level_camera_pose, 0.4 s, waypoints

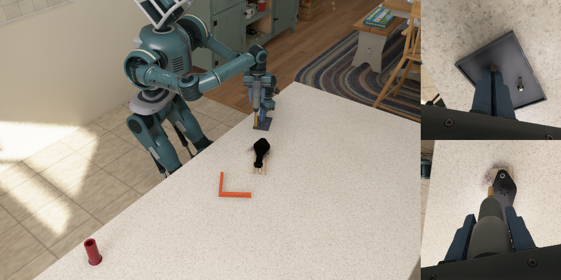R 161 923 1481, 0 100 1, 99 0 -13, 38. L 216 1181 1708, -12 99 -7, 47 0 -88, 3. Base. Camera 1199, -2 61 79, 100 4 0
R540731620500600501599500487038 L554795677488599493547500412003 B500500500

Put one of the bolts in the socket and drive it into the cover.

R540730621500600501599500487028 L554790677488599491544498410000
